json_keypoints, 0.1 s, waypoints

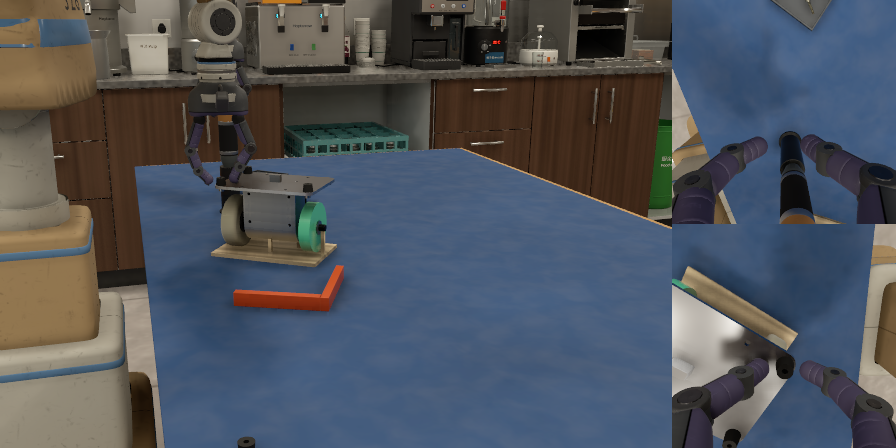R 302 -28 898, -1 0 -100, -100 8 1, 24, tips 0 -20 147, 0 21 147. L 360 350 956, 1 0 -100, 98 -17 1, 26, tips 0 22 146, 0 -21 147. Base. Camera 167 -1175 1139, 26 93 -27, 96 -27 0
{"right": {"points": [303.1, -27.4, 1017.6, 324.4, -29.6, 897.5, 280.3, -25.9, 897.7], "thumb": [0.0, -20.3, 146.6], "index": [0.0, 20.5, 147.3]}, "left": {"points": [358.8, 350.1, 1075.7, 382.3, 346.1, 955.9, 336.9, 354.1, 955.6], "thumb": [0.0, 21.7, 146.2], "index": [0.0, -21.1, 146.9]}, "base": [0.0, 0.0, 0.000]}

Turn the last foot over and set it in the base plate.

{"right": {"points": [302.8, -29.0, 1021.3, 325.0, -30.1, 901.2, 279.1, -26.4, 901.5], "thumb": [0.0, -21.5, 145.5], "index": [0.0, 21.2, 146.3]}, "left": {"points": [358.4, 349.1, 1080.0, 382.4, 345.6, 960.2, 336.4, 353.6, 959.8]}, "base": [0.1, 0.1, 0.001]}
